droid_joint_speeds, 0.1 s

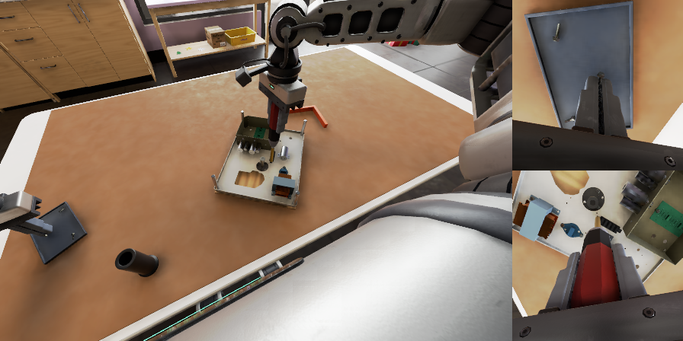R joints 106 55 -108 109 -82 82 -43, 422 -236 942, 0 2 -100, 100 9 0, 31. L joints 66 61 -82 79 -98 75 -155, 466 402 790, -1 0 -100, -11 99 0, 2. Torso joints 384. Base. Head -25 54. Camera 106 -31 1248, 53 -25 -81, -42 -91 0

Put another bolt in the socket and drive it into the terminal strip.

[0.00, 0.00, 0.00, -0.01, 0.00, 0.00, -0.01, 1.00, 0.06, -0.12, 0.13, 0.07, 0.38, 0.37, 0.83, 1.00, -0.001, 0.000, 0.000, 0.00, 0.00, 0.00]
